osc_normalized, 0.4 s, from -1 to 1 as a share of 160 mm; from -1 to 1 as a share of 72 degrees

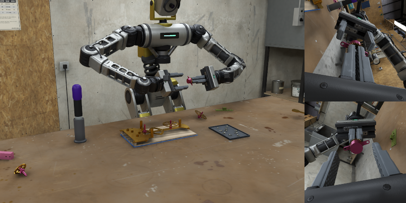R 399 -105 171, 0 100 0, 64 0 -77, 56. L 399 -46 169, 0 -100 0, -50 0 86, 3. Base. Camera 1587 -911 450, -85 46 -25, 48 88 -1

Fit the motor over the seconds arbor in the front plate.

[0.001, 0.000, -0.003, 0.003, 0.048, 0.003, -0.02, 0.000, 0.000, 0.000, 0.000, 0.000, 0.000, 1.00, 0.000, 0.000, 0.000]
